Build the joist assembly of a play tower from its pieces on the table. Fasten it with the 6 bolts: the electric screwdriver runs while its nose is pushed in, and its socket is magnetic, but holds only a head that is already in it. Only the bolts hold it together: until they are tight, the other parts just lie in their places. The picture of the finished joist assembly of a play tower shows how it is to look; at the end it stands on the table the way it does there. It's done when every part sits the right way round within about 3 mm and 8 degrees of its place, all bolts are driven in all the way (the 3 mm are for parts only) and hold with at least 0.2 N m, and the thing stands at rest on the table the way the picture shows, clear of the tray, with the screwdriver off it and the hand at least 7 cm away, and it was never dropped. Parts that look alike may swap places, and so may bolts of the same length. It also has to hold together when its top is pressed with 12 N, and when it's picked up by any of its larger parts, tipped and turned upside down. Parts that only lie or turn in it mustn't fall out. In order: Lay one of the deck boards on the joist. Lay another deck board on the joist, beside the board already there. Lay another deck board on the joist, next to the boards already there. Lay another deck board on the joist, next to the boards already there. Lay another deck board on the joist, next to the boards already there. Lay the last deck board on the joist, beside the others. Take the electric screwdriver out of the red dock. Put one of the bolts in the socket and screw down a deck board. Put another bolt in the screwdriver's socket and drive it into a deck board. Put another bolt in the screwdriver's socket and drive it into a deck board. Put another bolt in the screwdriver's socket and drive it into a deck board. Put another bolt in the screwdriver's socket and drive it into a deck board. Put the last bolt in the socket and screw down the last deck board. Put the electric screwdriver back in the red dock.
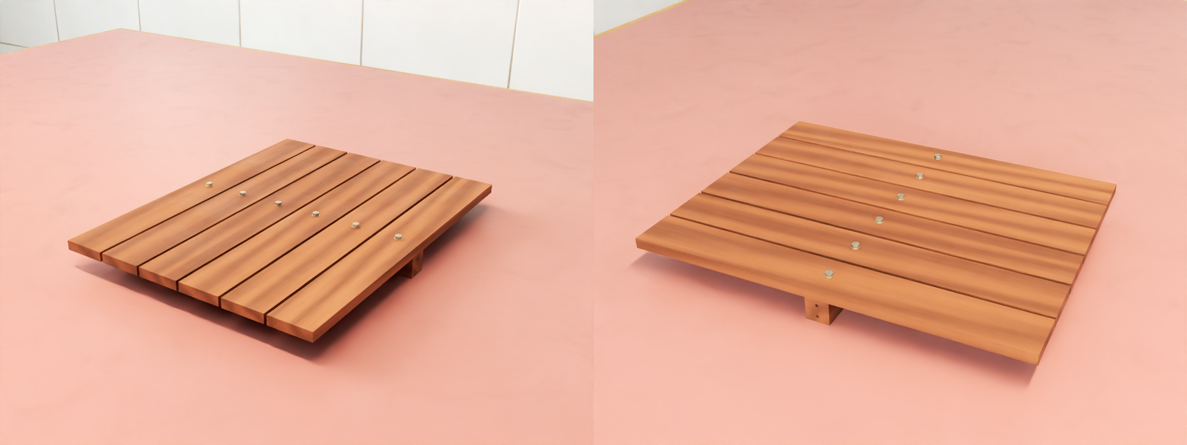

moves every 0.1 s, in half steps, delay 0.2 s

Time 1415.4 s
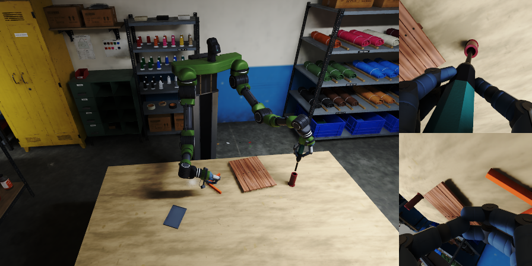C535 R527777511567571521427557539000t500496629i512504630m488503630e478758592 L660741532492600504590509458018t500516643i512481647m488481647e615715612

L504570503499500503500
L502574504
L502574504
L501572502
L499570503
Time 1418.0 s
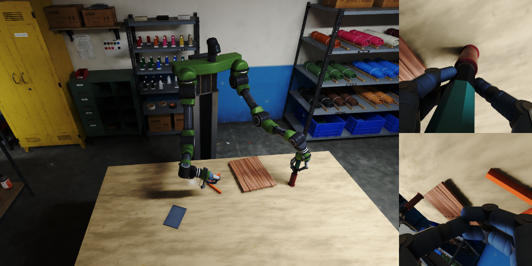C535 R527777511567571521427557539000t500496629i512504630m488503630e478758592 L661772532490599504590511458018t500516643i512481647m488481647e614725616

hold
hold
hold
L500496504
hold
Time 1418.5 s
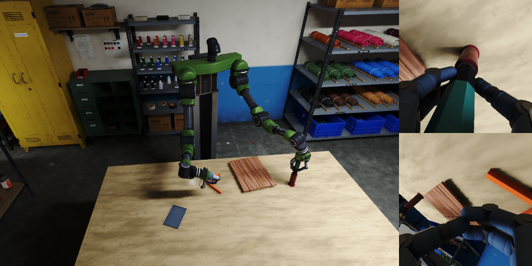C535 R527777511567571521427557539000t500496629i512504630m488503630e478758592 L661772532490599504590511458018t500516643i512481647m488481647e614724616

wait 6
L499498503t500482492i500516494m500516494
Lt500494498i500506499m500506499
Lt500501500i500499500m500499500
Lt500502500i500498500m500498500
Lt500503500i500497500m500497500
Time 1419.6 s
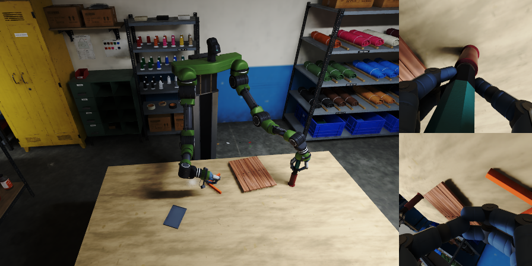C535 R527777511567571521427557539000t500496629i512504630m488503630e478758592 L661772532490599504590511458019t500517643i512481647m488480647e614724616

Lt500504500i500496500m500496500
Lt500515501i500487499m500487499
Li500484499m500486499
Lt500511501i500490499m500491499
Li500497500m500497500
hold
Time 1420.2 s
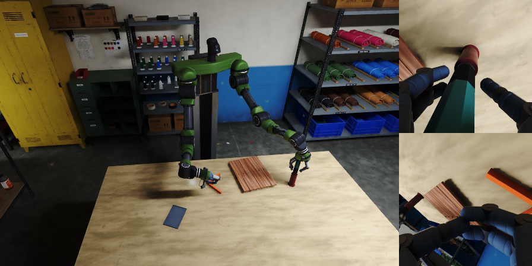C535 R527777511567571521427557539000t500496629i512504630m488503630e478758592 L661772532490599504590511458044t500530645i512469647m488469647e614724616

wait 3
L500496504
L500484504
L500468504
L499444503
L499424503
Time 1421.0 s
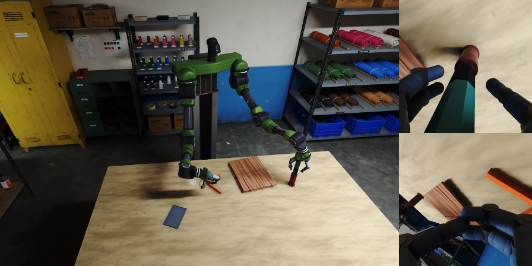C535 R527777511567571521427557539000t500496629i512504630m488503630e478758592 L661771532490599504590511458051t500534645i512466647m488466647e614725616

L499402503
L502390504
L499388503
L499396503
L499416503
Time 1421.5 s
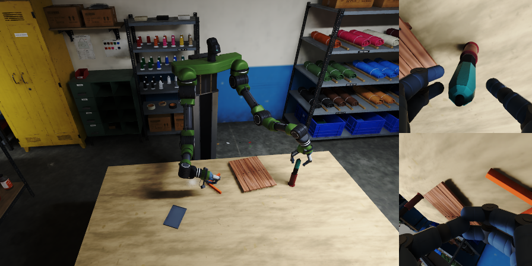C535 R527777511567571521427557539000t500496629i512504630m488503630e478758592 L661755532490599503590510458051t500534645i512466647m488466647e615720614

L501438502
L504464503
hold
hold
hold
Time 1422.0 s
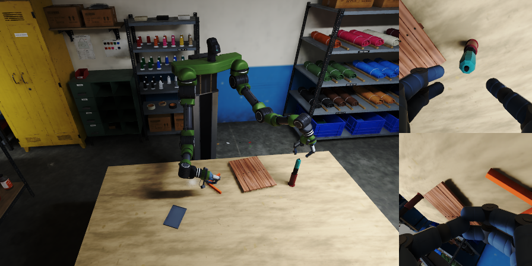C535 R527777511567571521427557539000t500496629i512504630m488503630e478758592 L661738532490599504590511458051t500534645i512466647m488466647e616712611

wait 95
Ri500499500m500501500
Rt500494501i500506501m500507501
Rt500484502i500515501m500517502
Rt500475501i500520500m500521501
Rt500480500i500522500m500522500
Rt500486499
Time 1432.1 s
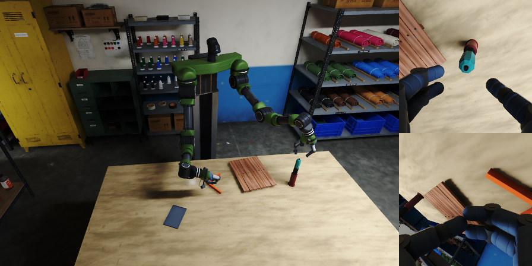C535 R527777511567571521427557539001t500490630i512509631m488509631e478758592 L662738532490599504590511458051t500534645i512466647m488466647e617712611

hold
hold
hold
Rm500501500
hold
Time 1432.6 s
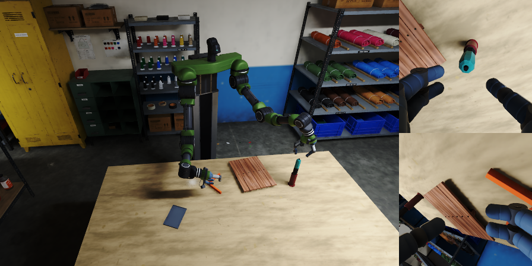C535 R527777511567571521427557539044t500469630i512530631m488530631e478758592 L662738532490599504590511458051t500534645i512466647m488466647e617712611

hold
hold
hold
hold
hold
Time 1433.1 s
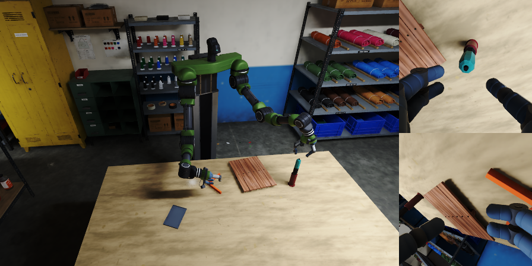C535 R527777511567571521427557539045t500468629i512531631m488531631e478758592 L662738532490599504590511458051t500534645i512466647m488466647e617712611

hold
hold
hold
hold
hold
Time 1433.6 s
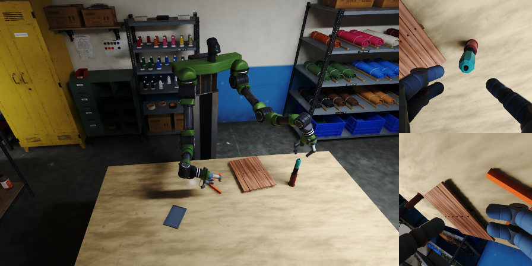C535 R527777511567571521427557539045t500468629i512531631m488531631e478758592 L662738532490599504590511458051t500534645i512466647m488466647e617712611

done
